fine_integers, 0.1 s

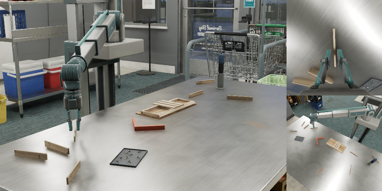R 510 -766 43, 0 0 -100, 72 70 0, 17. Base. Camera 1688 -1865 578, -58 78 -25, 80 59 -1
51026,-76606,4282,12228,28921,-70,1729,0,0,0

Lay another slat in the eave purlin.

50755,-76689,2982,12229,28917,-73,1729,1,0,0
